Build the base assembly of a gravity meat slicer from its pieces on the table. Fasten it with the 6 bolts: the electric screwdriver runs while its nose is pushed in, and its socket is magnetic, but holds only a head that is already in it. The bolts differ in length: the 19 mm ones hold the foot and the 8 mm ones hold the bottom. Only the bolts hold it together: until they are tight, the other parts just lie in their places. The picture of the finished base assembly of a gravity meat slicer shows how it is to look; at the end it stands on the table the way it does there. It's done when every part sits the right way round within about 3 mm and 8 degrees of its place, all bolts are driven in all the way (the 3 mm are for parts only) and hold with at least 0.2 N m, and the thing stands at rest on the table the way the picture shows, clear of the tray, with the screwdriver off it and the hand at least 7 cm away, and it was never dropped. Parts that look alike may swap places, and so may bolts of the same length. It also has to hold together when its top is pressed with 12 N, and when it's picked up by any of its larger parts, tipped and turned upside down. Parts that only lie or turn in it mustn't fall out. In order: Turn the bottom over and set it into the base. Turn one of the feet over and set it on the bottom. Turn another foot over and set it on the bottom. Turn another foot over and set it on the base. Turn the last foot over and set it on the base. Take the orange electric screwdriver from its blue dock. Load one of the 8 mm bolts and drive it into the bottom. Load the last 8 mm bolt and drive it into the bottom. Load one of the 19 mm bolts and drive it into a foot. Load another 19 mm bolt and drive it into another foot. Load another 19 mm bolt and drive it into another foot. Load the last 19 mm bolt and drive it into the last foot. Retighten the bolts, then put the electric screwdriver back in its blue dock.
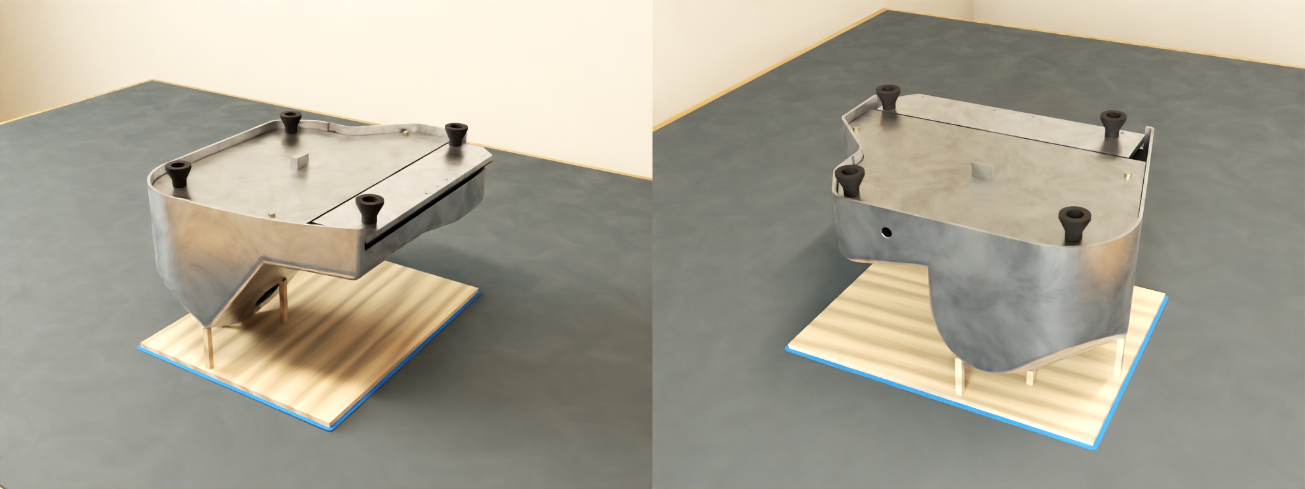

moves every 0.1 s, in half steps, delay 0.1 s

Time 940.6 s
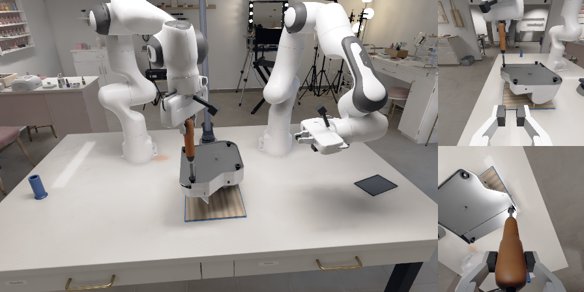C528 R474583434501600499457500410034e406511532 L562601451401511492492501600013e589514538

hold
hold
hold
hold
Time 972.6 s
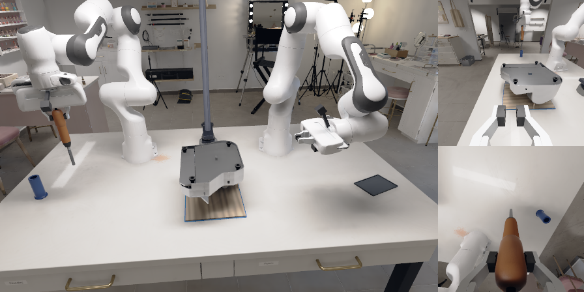C528 R352587468501600498404500472034e384516582 L562602451401511492492501600013e589514538

R396506509500516502500
R398504506500514502500
R398506508500514502500
R402510508500516502500
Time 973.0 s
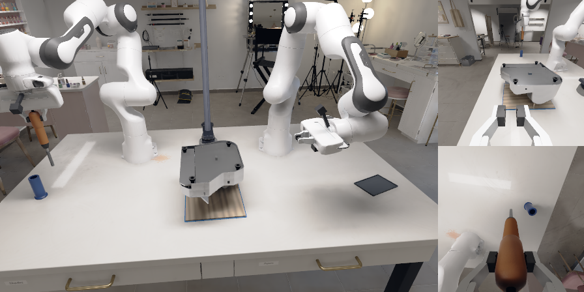C528 R330589470500600499402500482034e383513574 L562602451401511492492501600013e589514538

R410512507498514502500
R424512505500512502500
R452516502
R480522498
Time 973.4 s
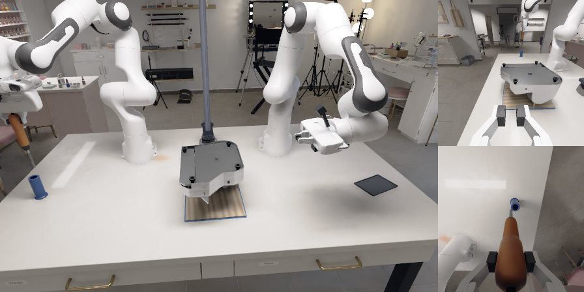C528 R312592472500600499400500492034e381511565 L562602451401511492492501600013e589514538

R496516497
hold
hold
hold
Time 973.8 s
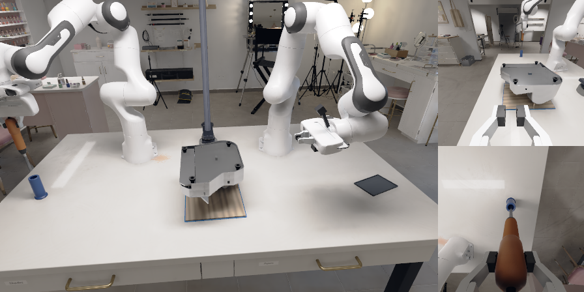C528 R311595471499600499400499492034e381510564 L562602451401511492492501600013e589514538

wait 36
R500508500e492502501
R500524500
R500546500
R498564502
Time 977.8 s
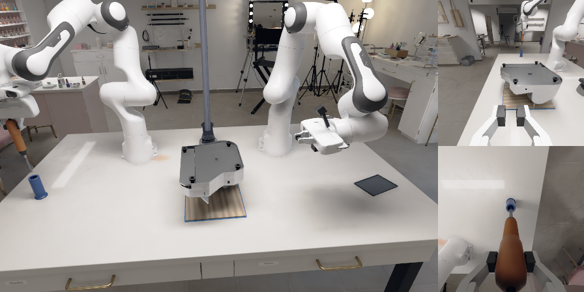C528 R311599471499600499400499492034e380510562 L562602451401511492492501600013e589514538

R498572502
R498572502
R500560500
R502546500
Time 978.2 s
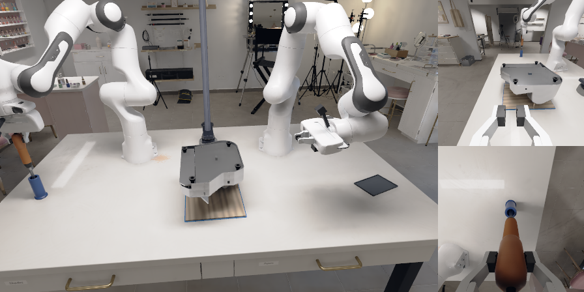C528 R311614472500600499400499492034e378510553 L562602451401511492492501600013e589514538

R502534500
R500530500
R500526500
R500524500
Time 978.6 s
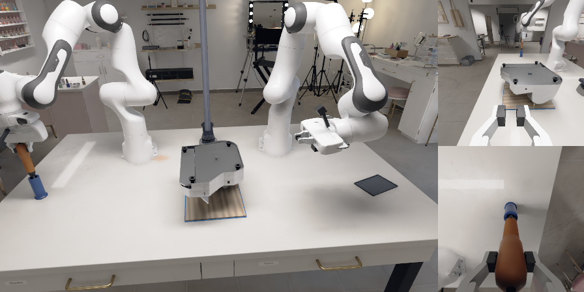C528 R311622471499600499400499492034e378510547 L562602451401511492492501600013e589514538

R498514500
R500506500498500500521
hold
hold
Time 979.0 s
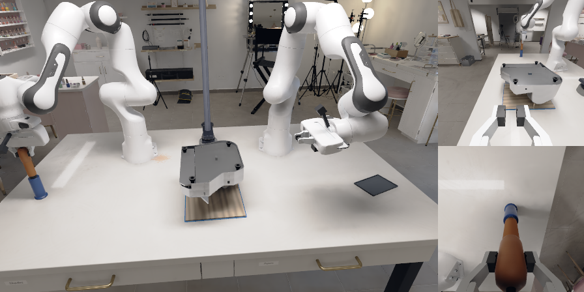C528 R311625471500600498400500492036e378510546 L562602451401511492492501600013e589514538

hold
hold
hold
hold
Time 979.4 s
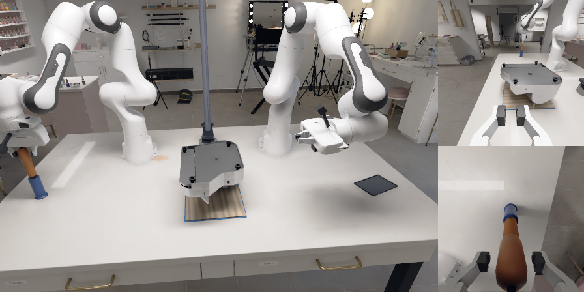C528 R311625471499600498400499492055e378510546 L562602451401511492492501600013e589514538

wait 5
R500496500
R500486500
R498470500
R500454502
R500444502
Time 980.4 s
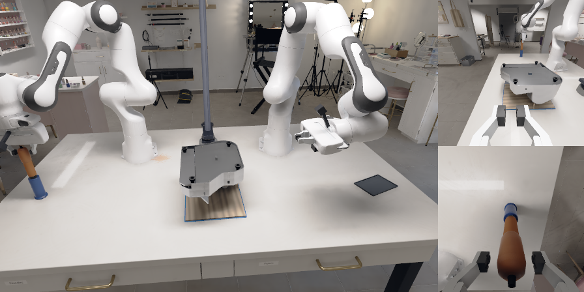C528 R311621472499600498400499492055e378510551 L562602451401511492492501600013e589514538

R500442500
R500448500
R500462500
R500478500
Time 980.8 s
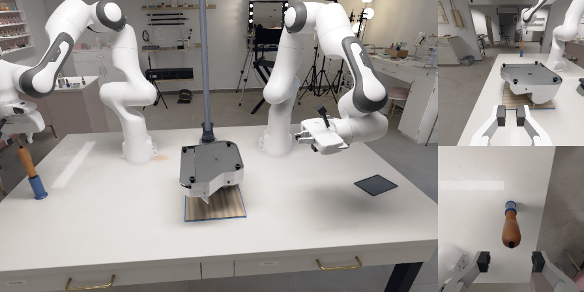C528 R311609472499600498400499492055e379510559 L562602451401511492492501600013e589514538

hold
hold
hold
hold
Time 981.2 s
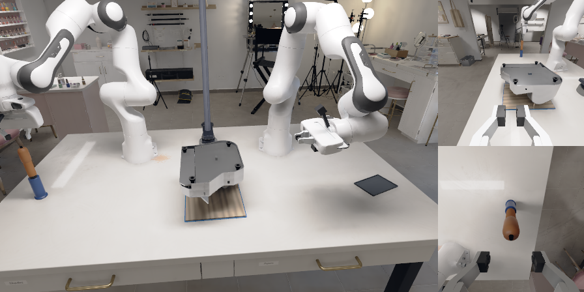C528 R311607472499600498400499492055e379510560 L562602451401511492492501600013e589514538

hold
hold
hold
hold
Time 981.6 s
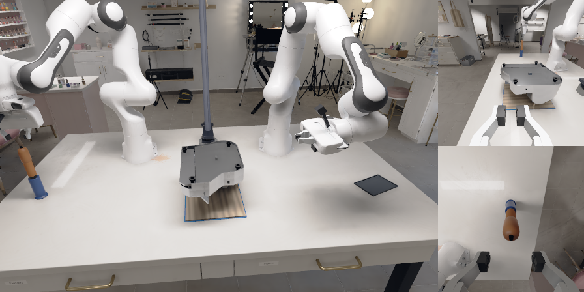C528 R311607472499600498400499492055e379510559 L562602451401511492492501600013e589514538

hold
hold
hold
hold
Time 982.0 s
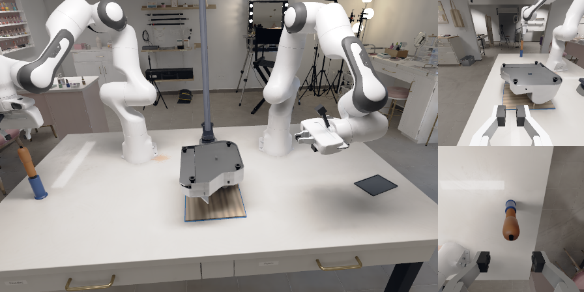C528 R311607472499600498400499492055e379510559 L562602451401511492492501600013e589514538

done
